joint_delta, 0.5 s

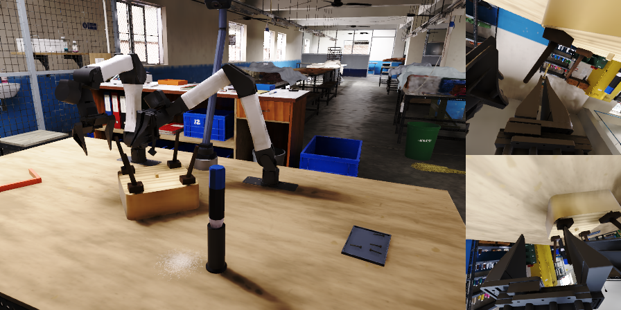R joints 4 -5 107 58 59 -49, 358 -217 903, 26 54 -80, -87 50 6, 74. L joints 77 18 105 -2 162 38, 314 -103 922, 99 -4 -16, 2 99 -13, 6. Camera 1135 604 1220, -88 -37 -30, -39 92 2

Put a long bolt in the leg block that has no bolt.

L483523548391484465494
